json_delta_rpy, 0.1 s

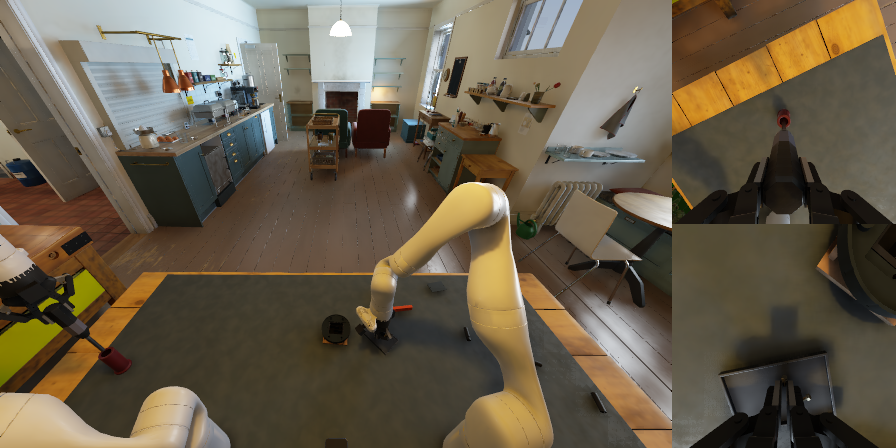R 380 -155 29, 2 -5 -100, 87 49 0, 5. L 271 731 323, 0 0 -100, 91 -42 0, 32. Camera -72 0 843, 82 0 -58, 0 -100 0

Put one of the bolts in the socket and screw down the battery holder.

{"right": {"position": {"x": 0.6, "y": -0.6, "z": -1.2}, "grip": 0.08}, "left": {"position": {"x": -0.6, "y": 0.1, "z": 0.6}, "grip": 0.00}}
